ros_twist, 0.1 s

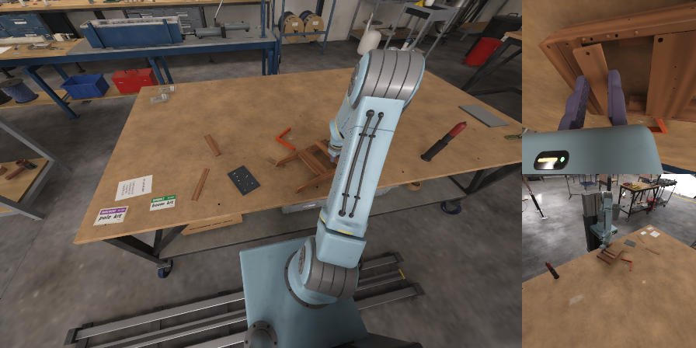R 481 -264 79, 6 -20 -98, -29 93 -21, 25. Base. Camera 13 170 675, 60 -12 -79, -20 -98 0

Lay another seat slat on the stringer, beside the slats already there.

twist: {linear: {x: -0.002, y: -0.010, z: -0.026}, angular: {x: -0.04, y: 0.05, z: -0.04}}
gripper: {position: 0.016}
cmd_vel: {linear: {x: 0.000, y: 0.000}, angular: {z: 0.00}}
